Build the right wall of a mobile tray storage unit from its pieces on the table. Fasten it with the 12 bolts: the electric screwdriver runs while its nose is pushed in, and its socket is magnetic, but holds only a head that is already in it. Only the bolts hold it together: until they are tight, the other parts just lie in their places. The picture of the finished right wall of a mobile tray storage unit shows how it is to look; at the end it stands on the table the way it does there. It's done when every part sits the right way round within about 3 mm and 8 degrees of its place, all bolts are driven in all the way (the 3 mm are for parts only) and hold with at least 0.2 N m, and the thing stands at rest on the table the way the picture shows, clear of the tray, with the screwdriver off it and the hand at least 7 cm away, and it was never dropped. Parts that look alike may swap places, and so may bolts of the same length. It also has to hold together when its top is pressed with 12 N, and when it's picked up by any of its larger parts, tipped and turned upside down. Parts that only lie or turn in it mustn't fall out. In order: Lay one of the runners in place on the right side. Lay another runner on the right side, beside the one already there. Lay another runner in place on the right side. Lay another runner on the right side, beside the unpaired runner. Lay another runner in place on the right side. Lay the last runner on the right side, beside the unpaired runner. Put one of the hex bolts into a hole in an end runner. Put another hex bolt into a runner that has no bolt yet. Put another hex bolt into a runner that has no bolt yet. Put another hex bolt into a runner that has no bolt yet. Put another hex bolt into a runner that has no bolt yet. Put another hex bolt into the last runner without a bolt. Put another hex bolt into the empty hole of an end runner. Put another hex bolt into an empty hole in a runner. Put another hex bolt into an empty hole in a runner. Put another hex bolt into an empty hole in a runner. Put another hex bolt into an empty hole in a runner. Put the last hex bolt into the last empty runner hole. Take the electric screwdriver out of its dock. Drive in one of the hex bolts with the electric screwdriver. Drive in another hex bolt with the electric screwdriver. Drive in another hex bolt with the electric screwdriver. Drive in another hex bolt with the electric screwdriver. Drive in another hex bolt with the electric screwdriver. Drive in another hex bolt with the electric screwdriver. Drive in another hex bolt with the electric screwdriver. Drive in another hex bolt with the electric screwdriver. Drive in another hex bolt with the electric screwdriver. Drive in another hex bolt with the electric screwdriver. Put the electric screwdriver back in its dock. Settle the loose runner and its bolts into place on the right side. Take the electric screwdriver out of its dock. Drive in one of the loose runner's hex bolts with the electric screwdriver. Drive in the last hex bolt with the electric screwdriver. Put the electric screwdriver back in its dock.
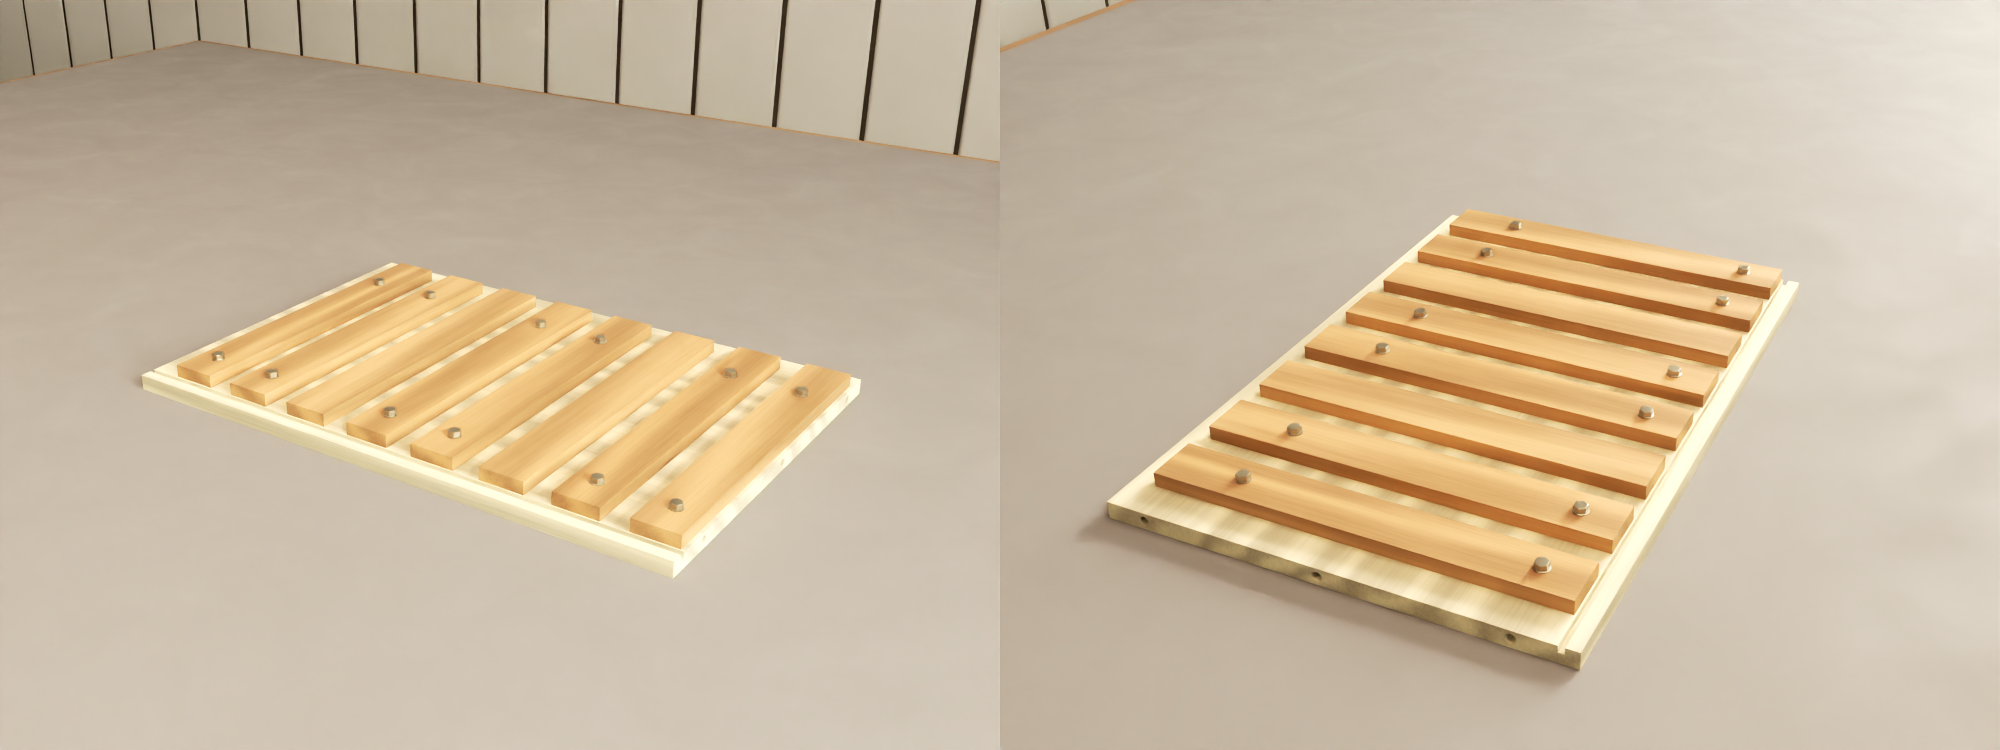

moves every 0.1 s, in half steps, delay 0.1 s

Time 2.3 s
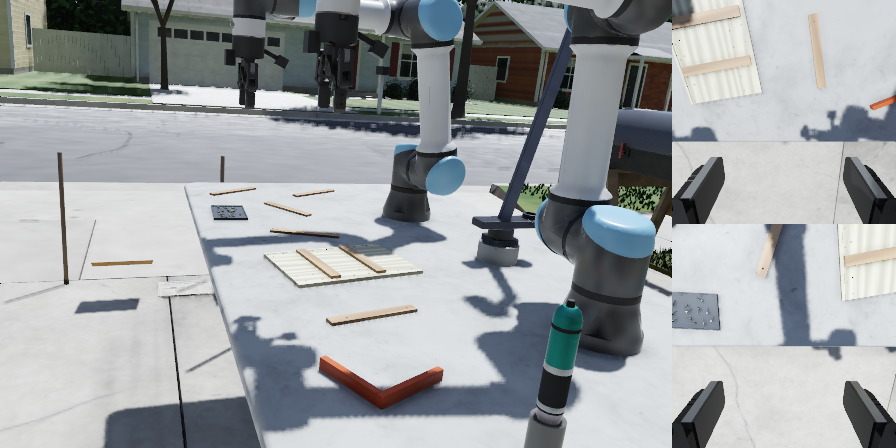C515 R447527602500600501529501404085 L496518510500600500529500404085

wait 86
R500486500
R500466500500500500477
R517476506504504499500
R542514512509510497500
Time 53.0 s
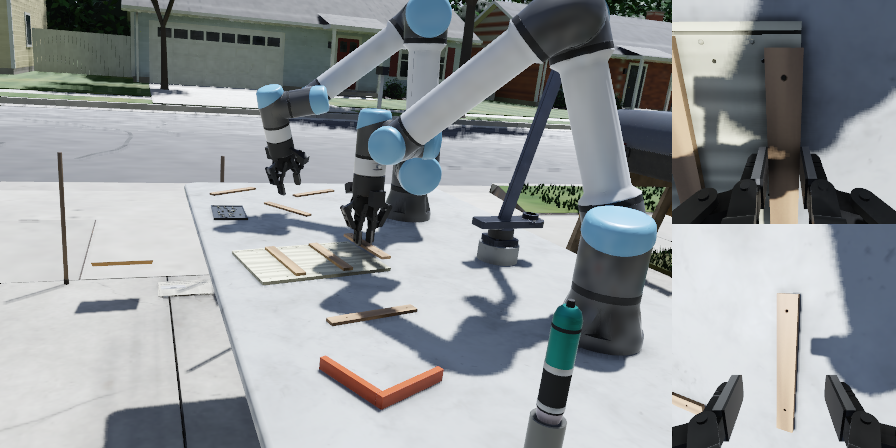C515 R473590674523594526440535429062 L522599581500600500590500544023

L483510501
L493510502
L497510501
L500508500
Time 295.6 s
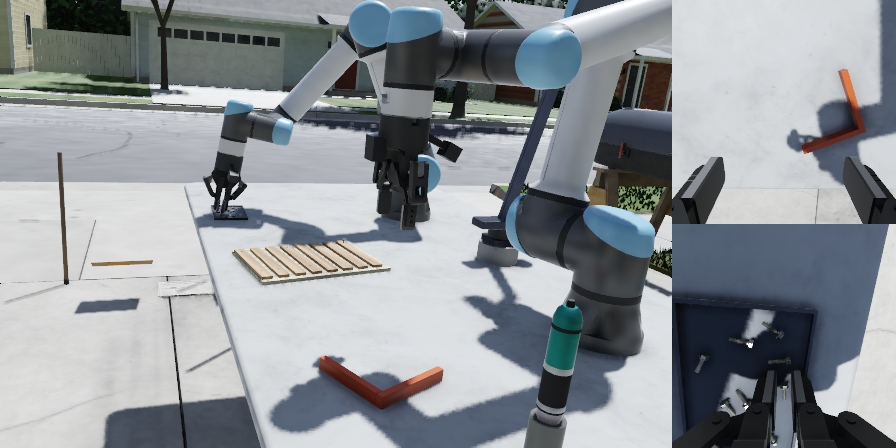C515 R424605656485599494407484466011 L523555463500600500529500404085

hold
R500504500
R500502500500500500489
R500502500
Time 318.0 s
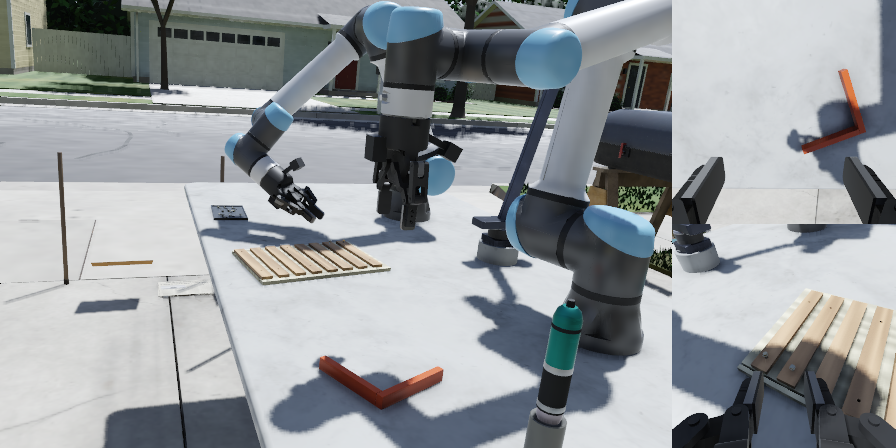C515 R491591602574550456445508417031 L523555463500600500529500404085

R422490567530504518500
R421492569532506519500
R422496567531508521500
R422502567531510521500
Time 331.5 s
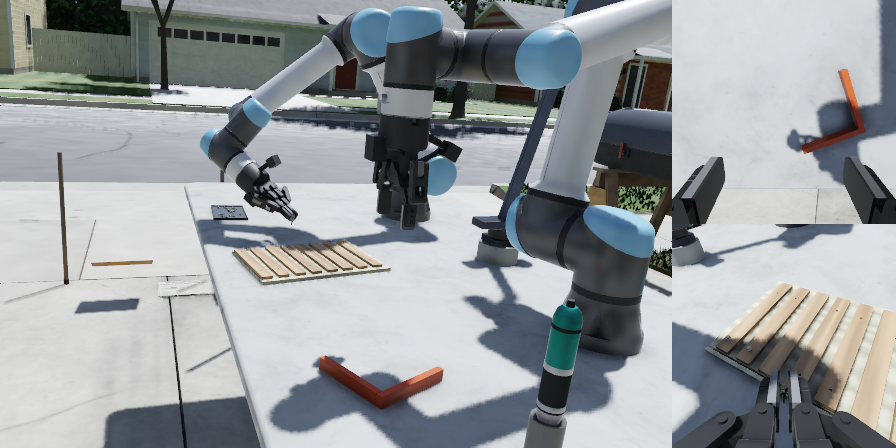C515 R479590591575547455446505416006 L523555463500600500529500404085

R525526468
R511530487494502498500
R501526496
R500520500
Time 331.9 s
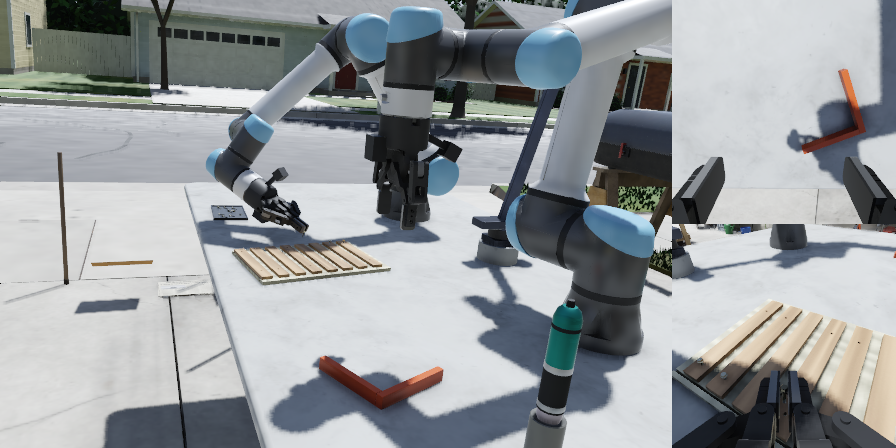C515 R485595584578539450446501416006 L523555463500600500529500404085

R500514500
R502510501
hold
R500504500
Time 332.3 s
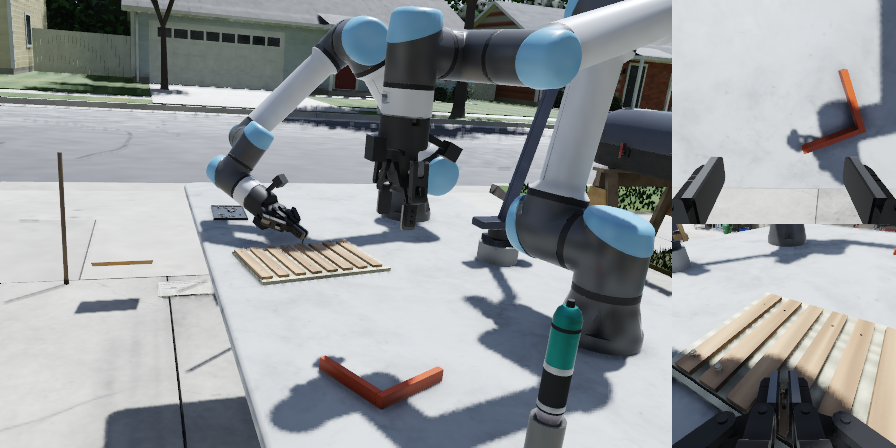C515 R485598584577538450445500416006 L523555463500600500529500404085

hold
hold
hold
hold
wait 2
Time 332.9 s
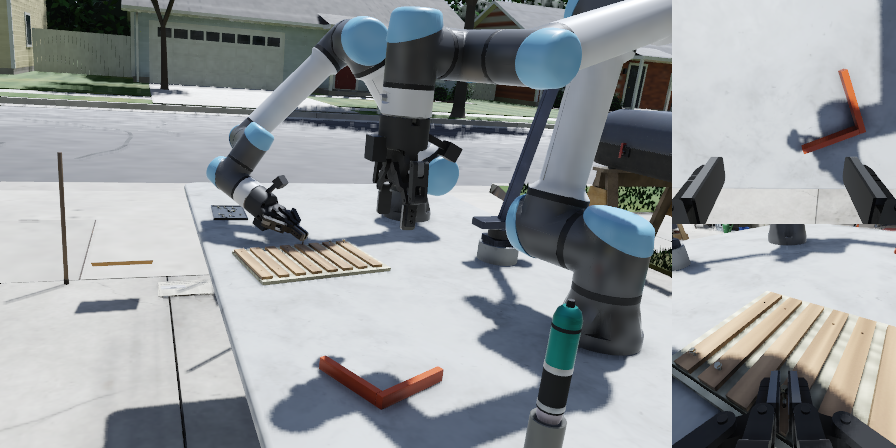C515 R485599584577539450445500416006 L523555463500600500529500404085

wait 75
R497500501503500499500
hold
R499502502
R500504500
R500506500
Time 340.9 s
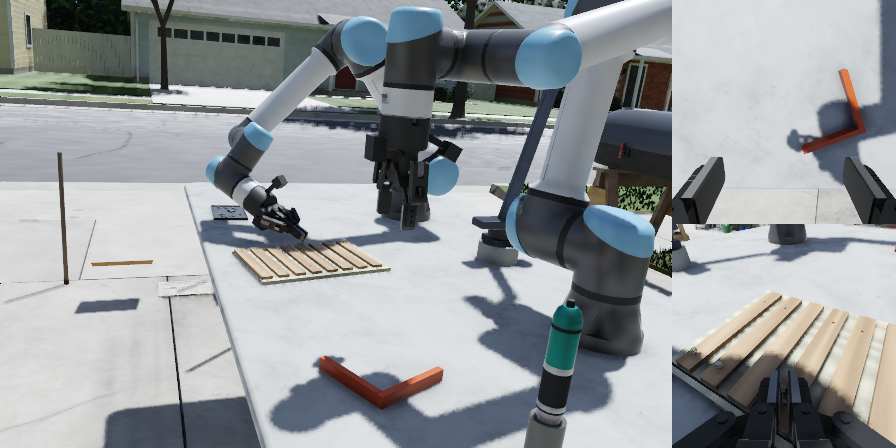C515 R485599584577539450445501416006 L523555463500600500529500404085

hold
R500504500
R500504500
R500504500
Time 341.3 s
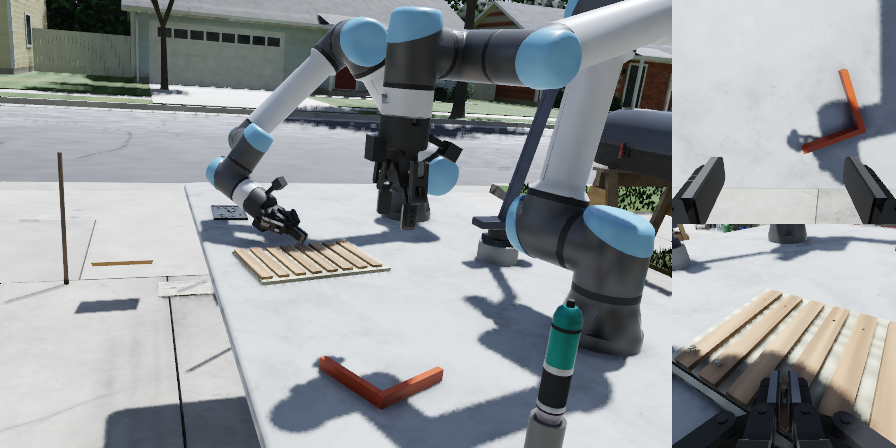C515 R485600584577539450445501416006 L523555463500600500529500404085

hold
R500502500
R500502500
hold
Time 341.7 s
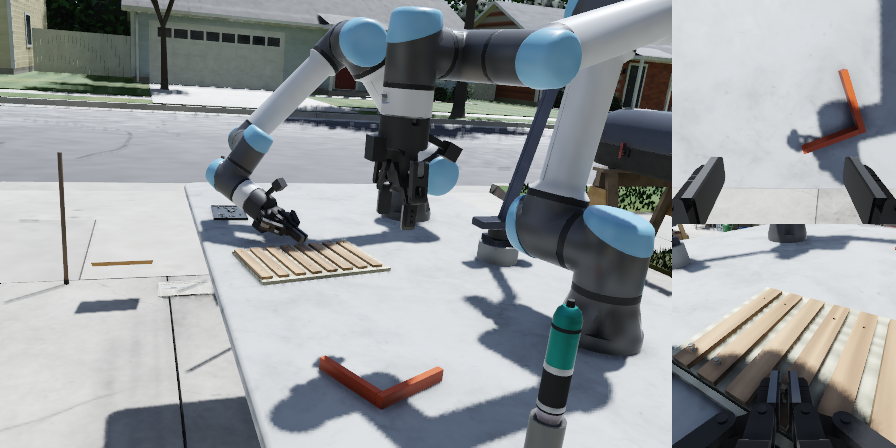C515 R485601584577539450445501416006 L523555463500600500529500404085

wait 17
R500502500501500498514
R500502500501500498513
R500502500500500500500
hold
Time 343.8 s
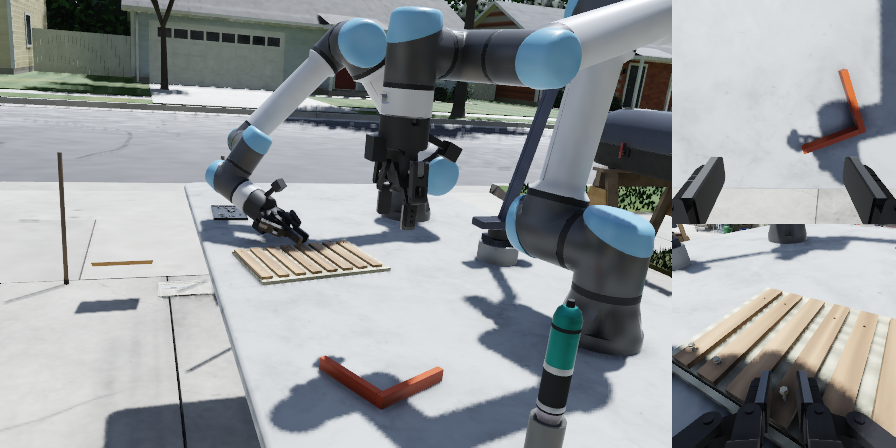C515 R485601584578538450445502416019 L523555463500600500529500404085

hold
hold
hold
hold
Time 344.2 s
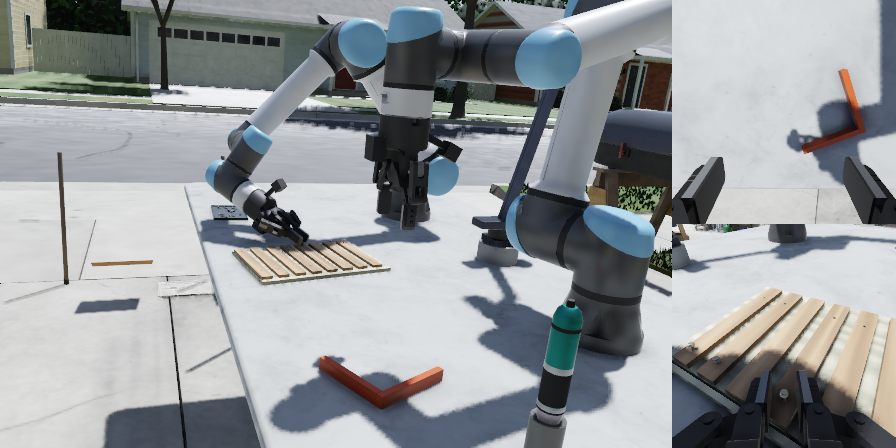C515 R485601584578538450445502416019 L523555463500600500529500404085

hold
hold
hold
hold
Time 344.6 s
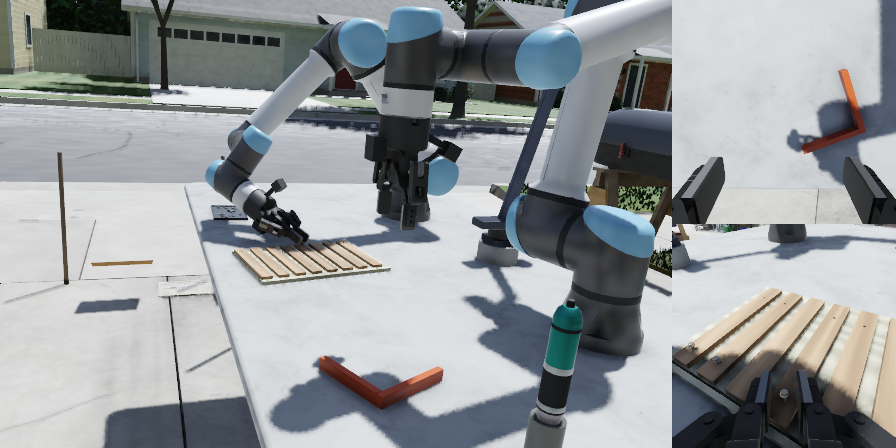C515 R485601584578538450445502416019 L523555463500600500529500404085

hold
hold
hold
hold
hold
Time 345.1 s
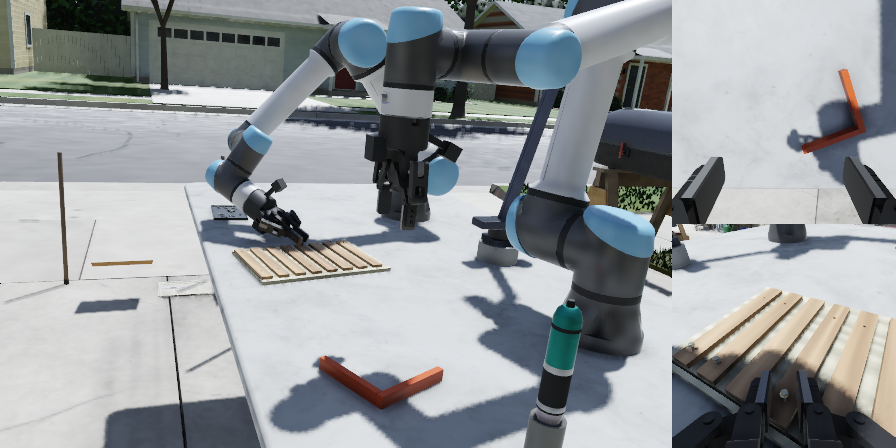C515 R485601584578538450445502416019 L523555463500600500529500404085

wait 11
R500498500
R500484500
R500466500
R489458515489490513500
R476462536475478532513
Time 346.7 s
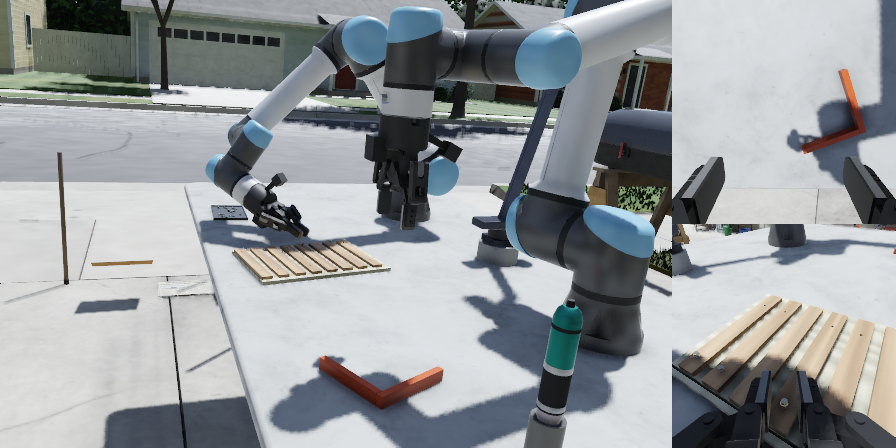C515 R485596584578539450446500416019 L523555463500600500529500404085

R463470551465468543500
R461480557464464547500
R458488560464460547500
R458490560464458545500
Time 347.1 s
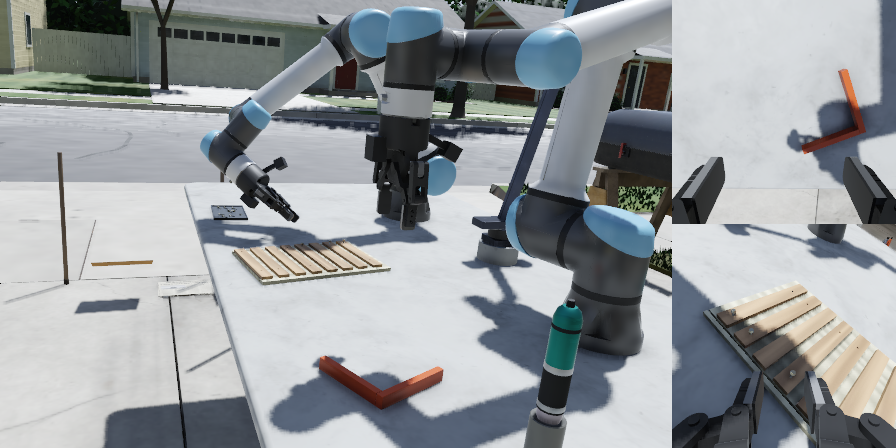C515 R477590595574551457472464411032 L523555463500600500529500404085

R455492561466454546500
R458494560468452546500
R458494560469452545500
R454494563471450545500
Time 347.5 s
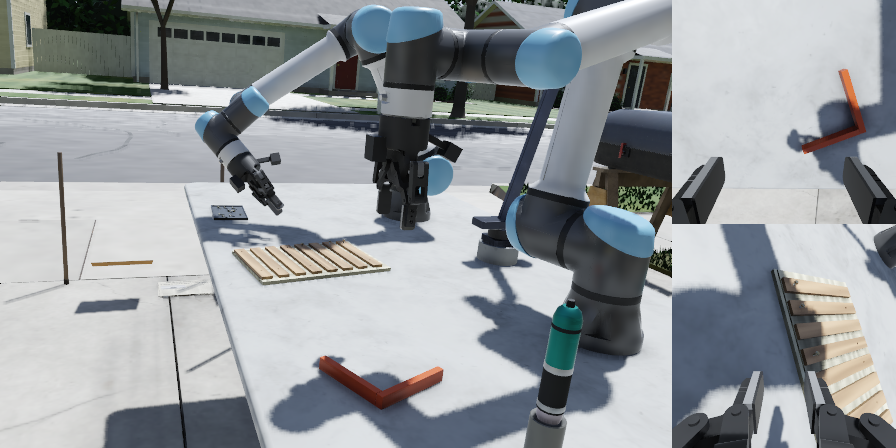C515 R467589608567565465518440422032 L523555463500600500529500404085

R454498563474448542500
R455500561476446541500
R454502565478442541500
R454502565481442540500
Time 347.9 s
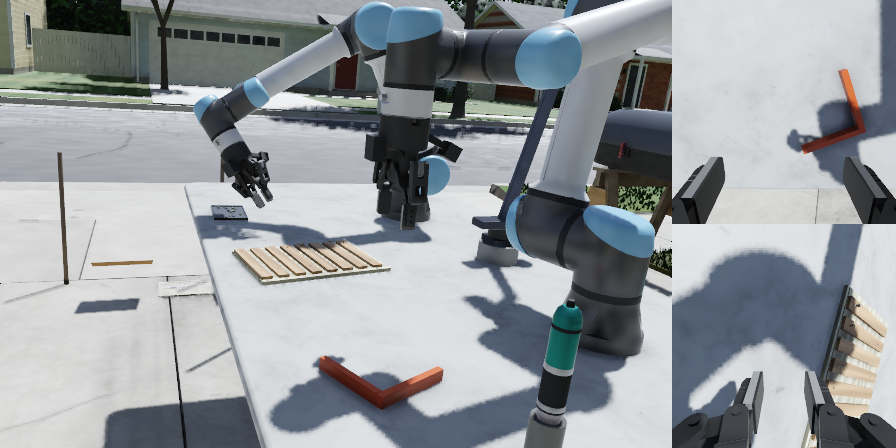C515 R457588622557578475563439452032 L523555463500600500529500404085

R451504566486440537500
R451508566488438536500
R451508566489436534500
R449512568491434533500
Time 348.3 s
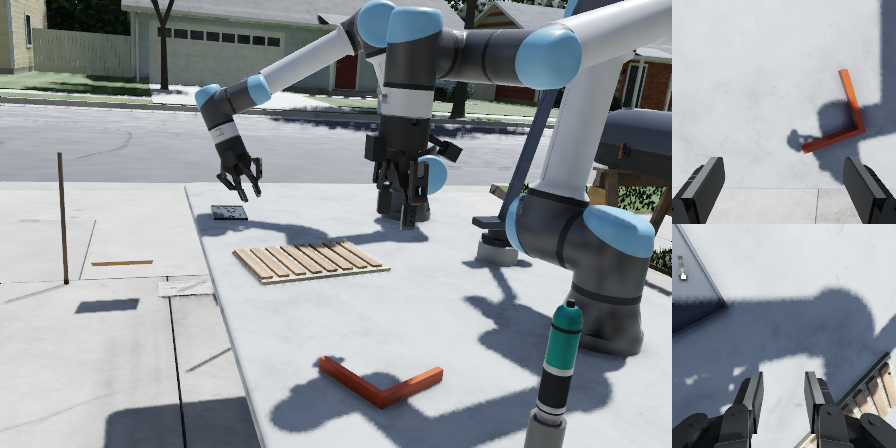C515 R447589636543590487590456494032 L523555463500600500529500404085

R448514569497432530500
R449516572502432528500
R449518572505434525500
R451518566506438521500
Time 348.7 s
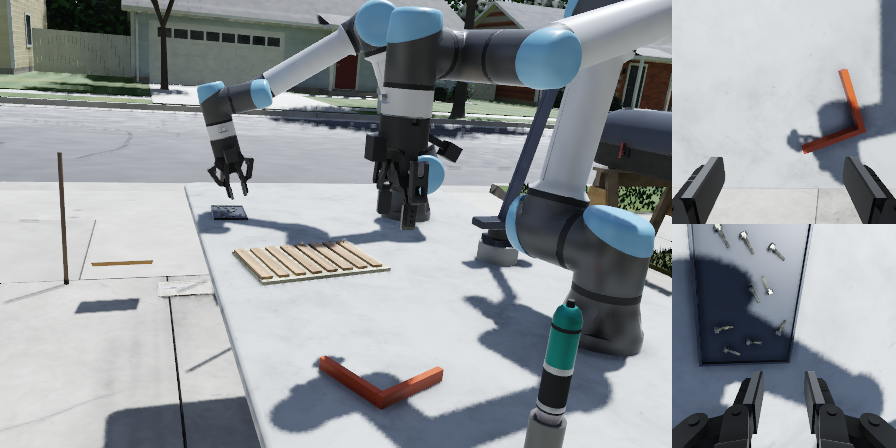C515 R436592652526596501588476541032 L523555463500600500529500404085

R459522554507446517500
R466528546508456513500
R479530527506474508500
R493532510
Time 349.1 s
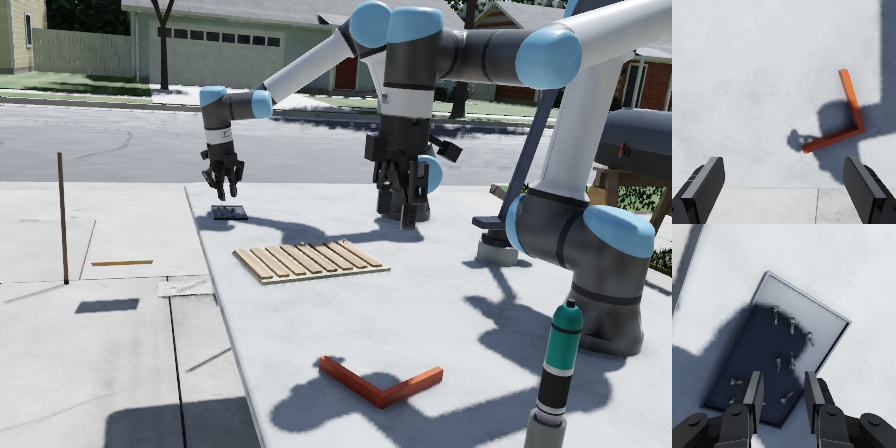C515 R428597663514598512569482570032 L523555463500600500529500404085

R499528502501498503500
R500518500
R500508500
hold
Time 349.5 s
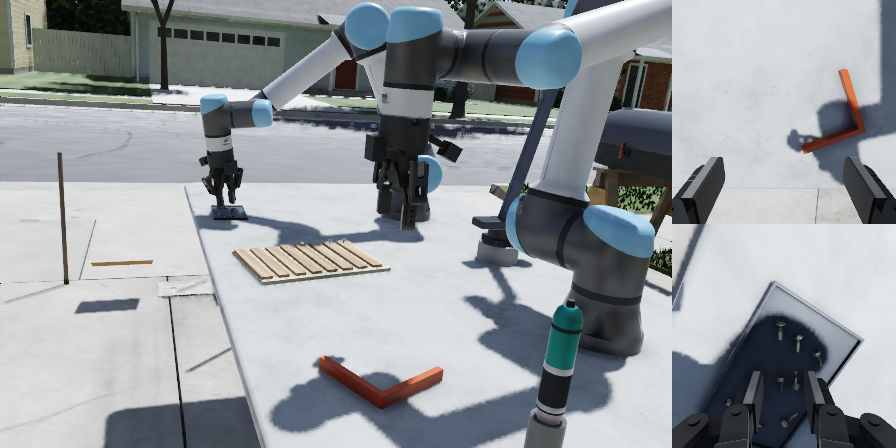C515 R427601664512598513568482571032 L523555463500600500529500404085

hold
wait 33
R501500498501498498478
R499500496503494497500
R499502496503492497500
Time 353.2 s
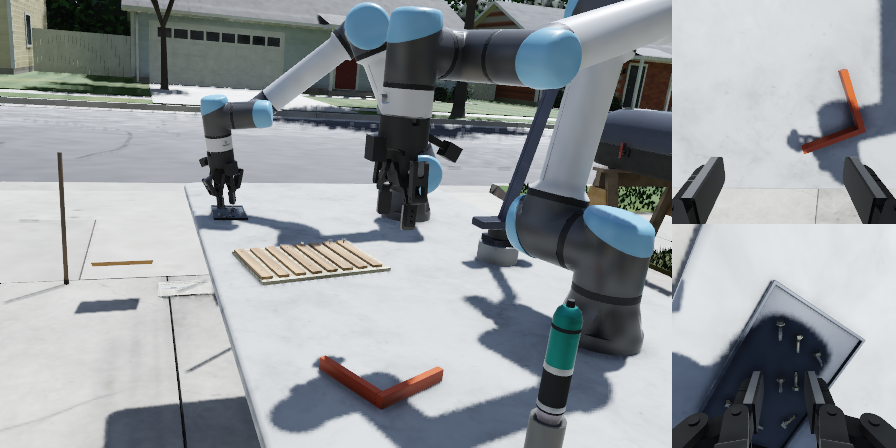C515 R427602664513598513568482571032 L523555463500600500529500404085

R499506497
R500508500
R499508502
R499508502
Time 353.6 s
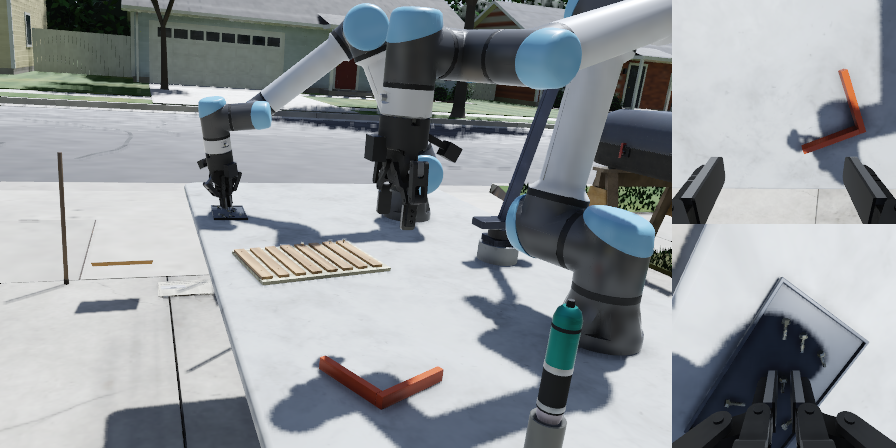C515 R427603663514598515565480573010 L523555463500600500529500404085

R500508500
R500506500
R500504500
R500504500
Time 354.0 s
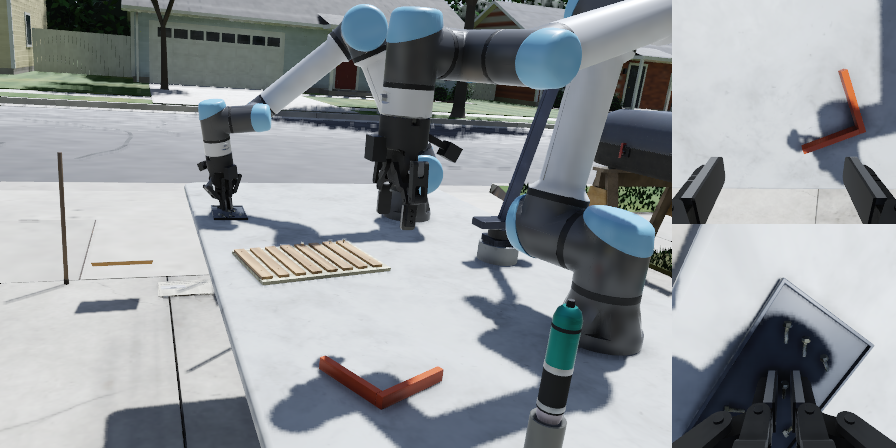C515 R427604663514598515565480573010 L523555463500600500529500404085

hold
R500502500
R500502500
R500502500500500500490
hold
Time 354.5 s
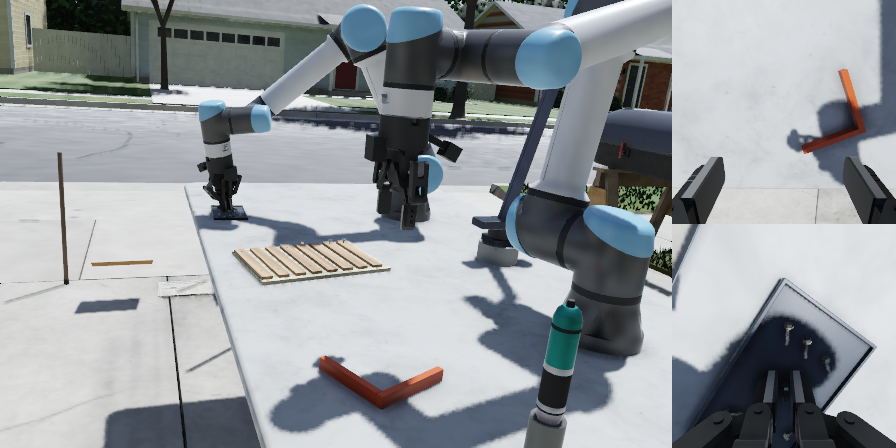C515 R427605663514598515565480573010 L523555463500600500529500404085

hold
hold
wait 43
R500484500
R503464499
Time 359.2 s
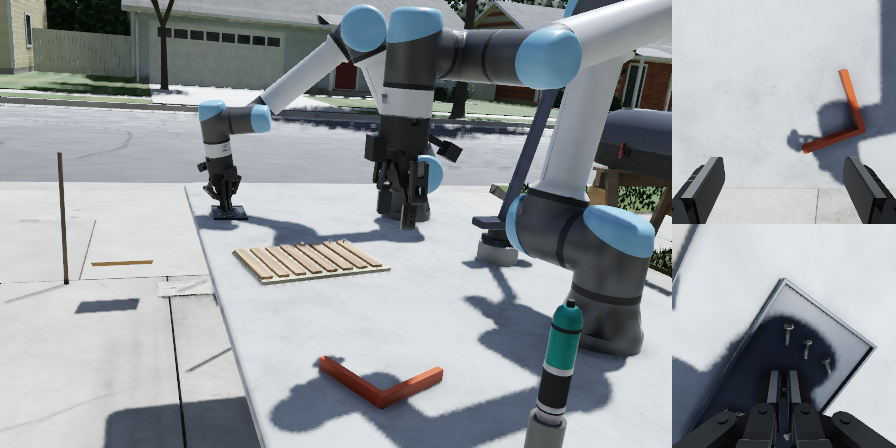C515 R427605663514598515565480573006 L523555463500600500529500404085

R513452479497520495500
R528456452493544489500
R538464434493560483500
R543472426494568479500
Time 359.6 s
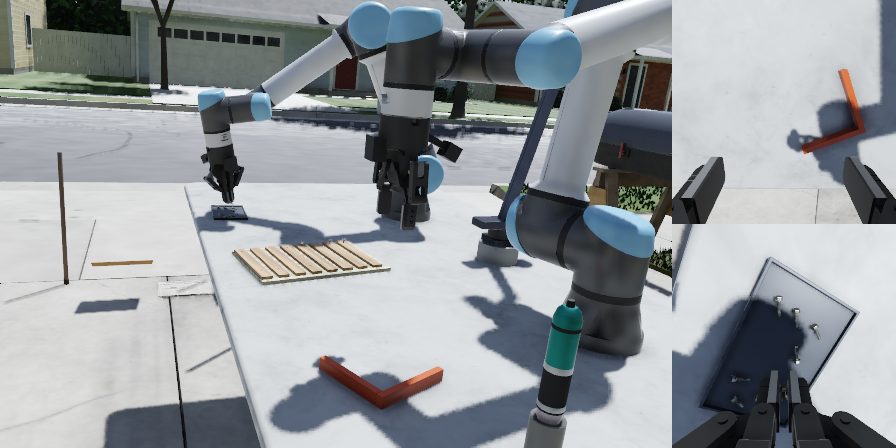C515 R430597658518598511575479563006 L523555463500600500529500404085

R543480426497568476500
R543482426500568475500
R545486426503568472500
R543486426506566468500
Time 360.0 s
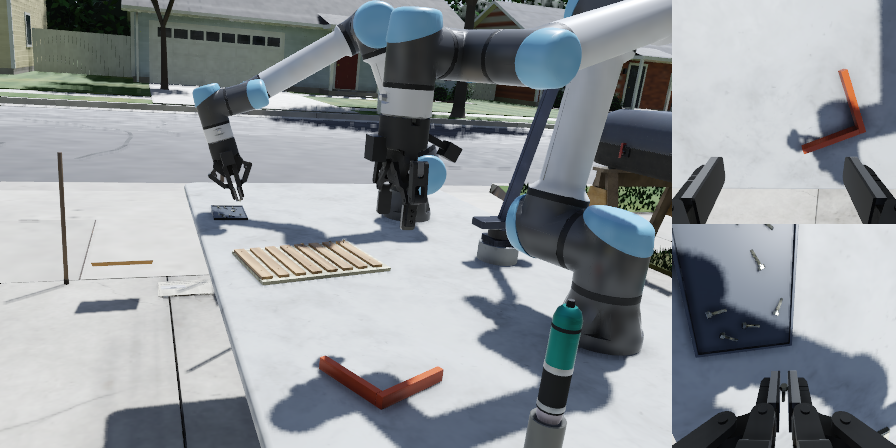C515 R439592643534594496592467520006 L523555463500600500529500404085

R542490427509564465500
R541490431512562464500
R541492431516560463500
R539492431519558462500
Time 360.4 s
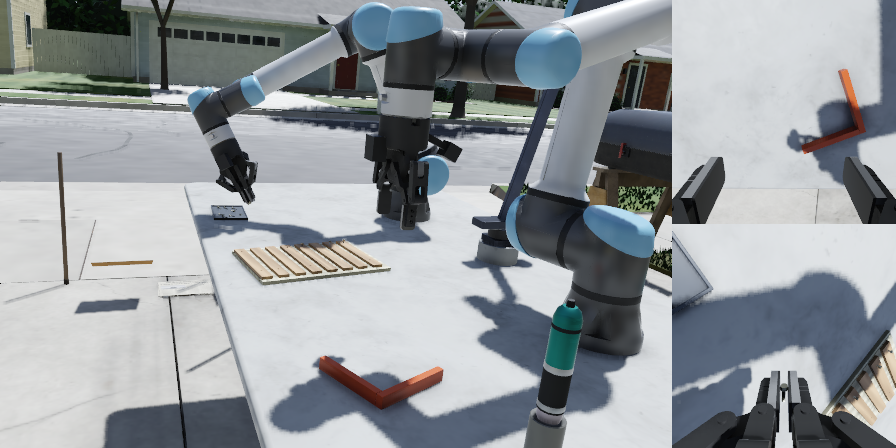C515 R449589627550585482580447473006 L523555463500600500529500404085

R541496431521558461500
R540496433524556459500
R539500433524554457500
R539502433527552456500
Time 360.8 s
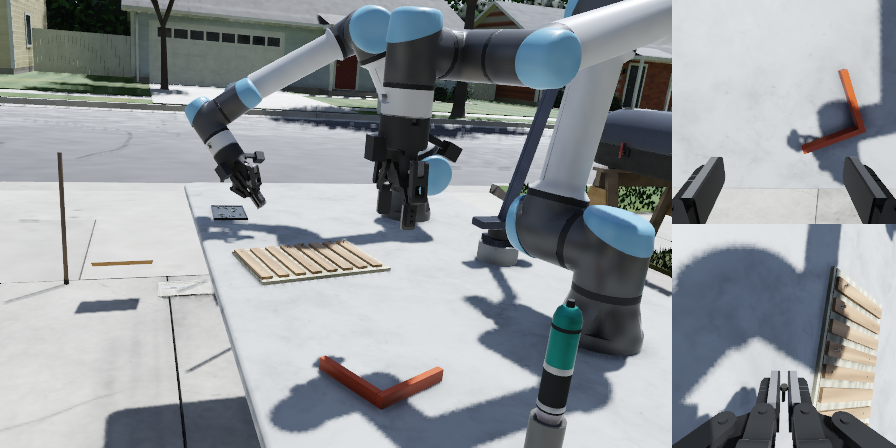C515 R457588612562573472544437436006 L523555463500600500529500404085

R538504434529548455500
R538504434532546454500
R535506438534546454500
R534508440534544452500
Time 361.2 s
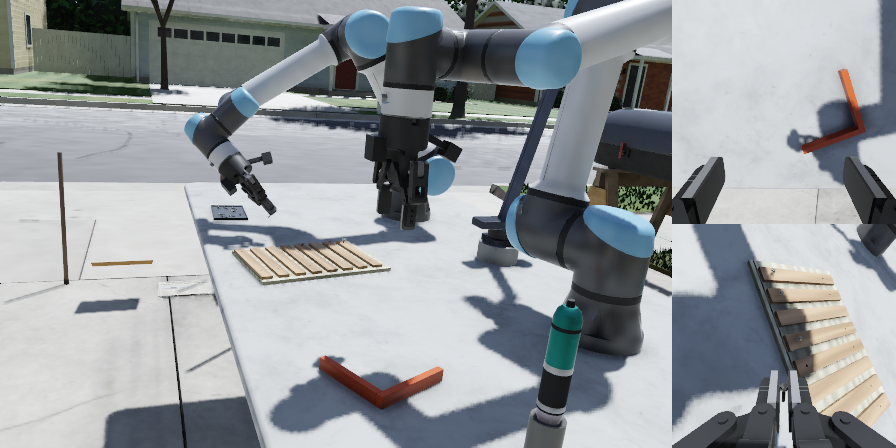C515 R466588598572559462497448414006 L523555463500600500529500404085

R534508441534540454500
R530510445533536456500
R529512450531530462500
R523516461525524468500
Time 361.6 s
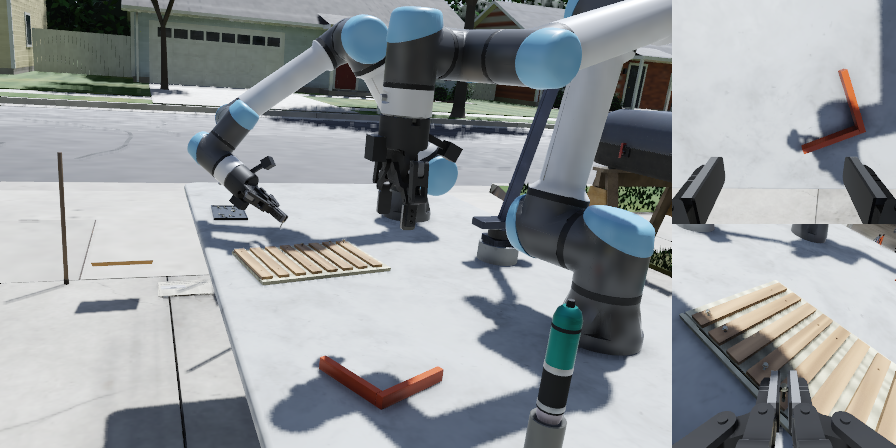C515 R473590585576545454458480411006 L523555463500600500529500404085

R515522473516516478500
R506530487508508488500
R501528496
R500520500
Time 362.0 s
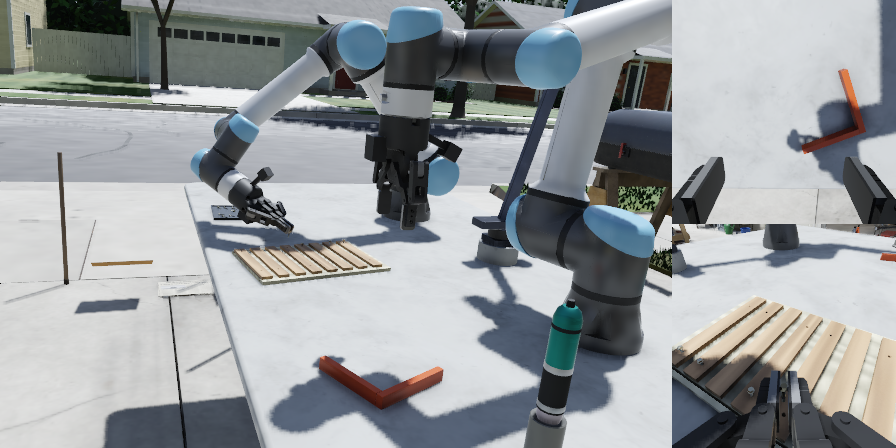C515 R476595579578538450446500416006 L523555463500600500529500404085

R500514500
R500510500
R500506500
R500504500500502500500
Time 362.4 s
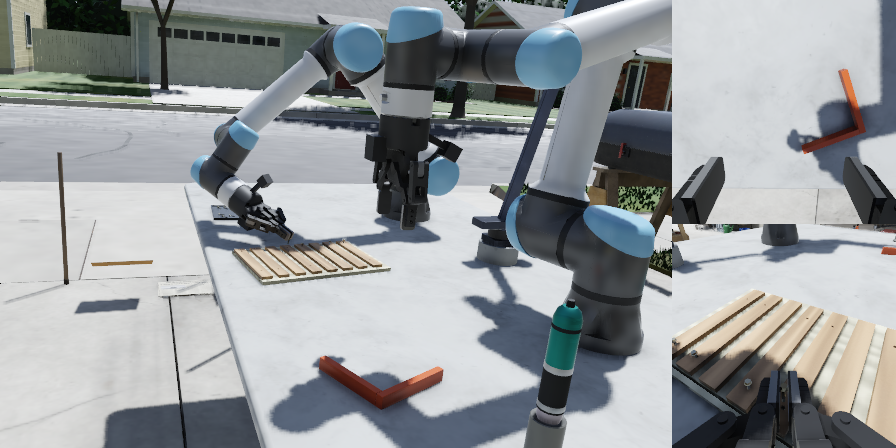C515 R476598579578538450446500416006 L523555463500600500529500404085

hold
hold
hold
hold
hold
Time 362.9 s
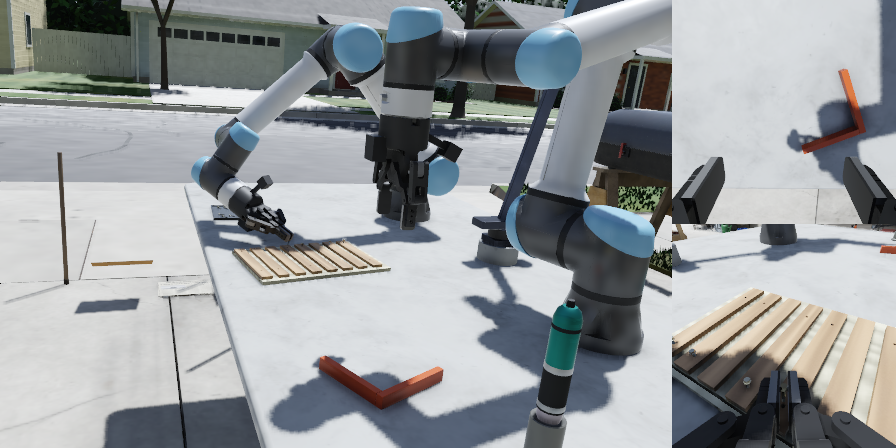C515 R476599579577538449445500416006 L523555463500600500529500404085

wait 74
R499500502503500499500
R497500501504500499500
R497504501
R500508500
R500508500
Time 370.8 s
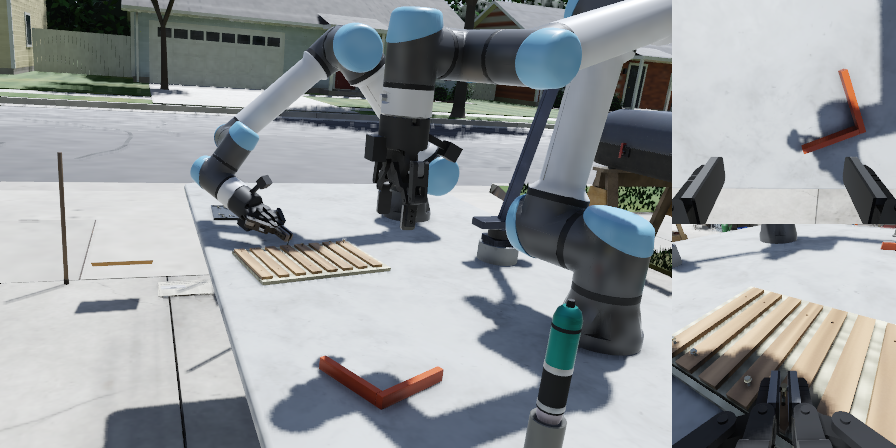C515 R476599579577539450445502416006 L523555463500600500529500404085

R500504500
R500504500
hold
R502504501
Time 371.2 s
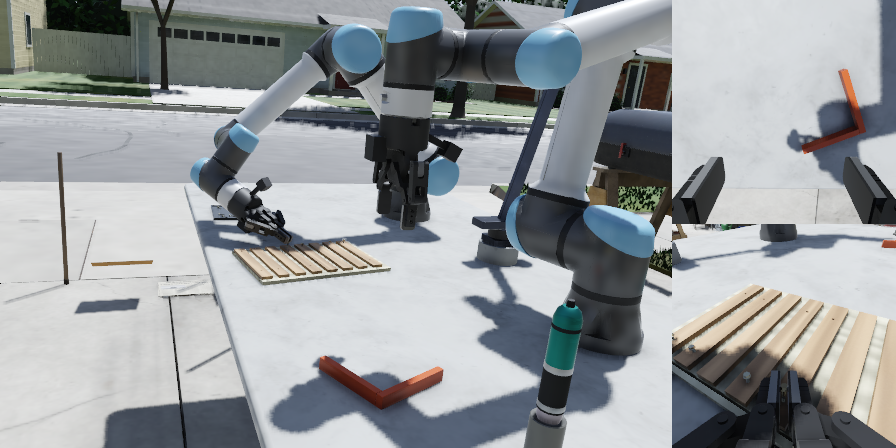C515 R476600579577539450445502416006 L523555463500600500529500404085

hold
R500504500
hold
hold
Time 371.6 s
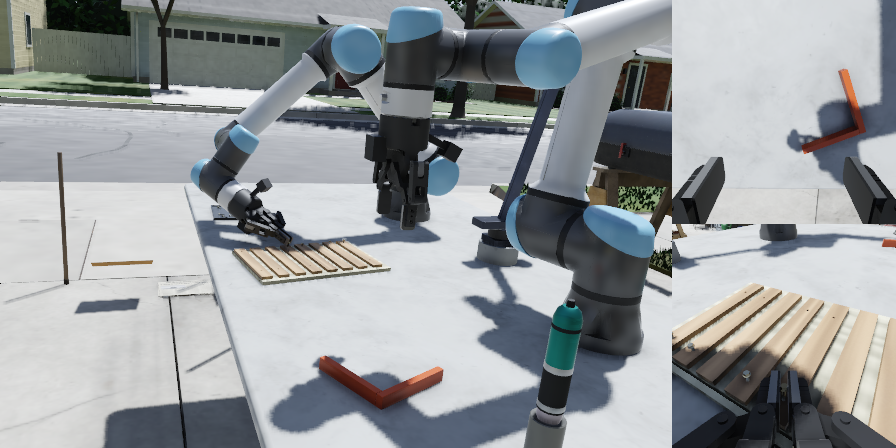C515 R476601580577539450445502416006 L523555463500600500529500404085

hold
hold
hold
hold
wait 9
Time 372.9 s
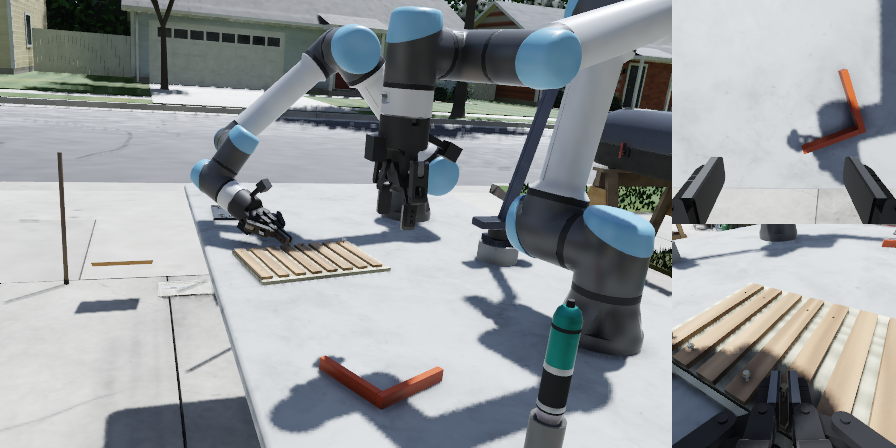C515 R476601580577539450445502416006 L523555463500600500529500404085

hold
hold
hold
hold
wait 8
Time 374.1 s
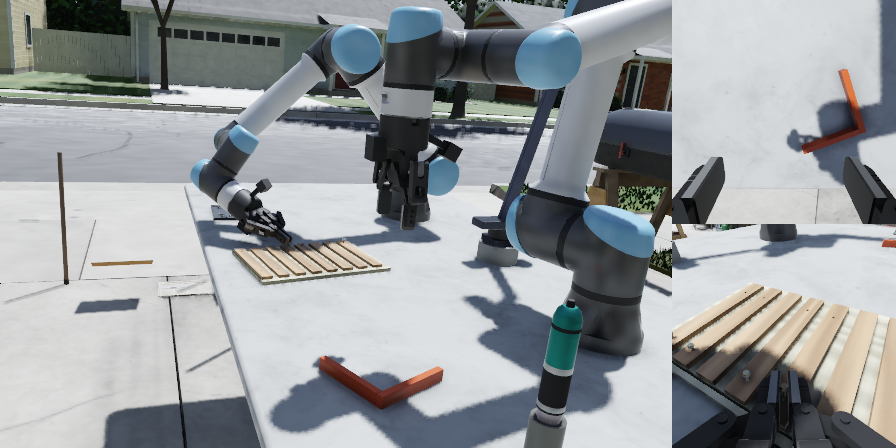C515 R476601580577539450445502416006 L523555463500600500529500404085

hold
hold
hold
hold
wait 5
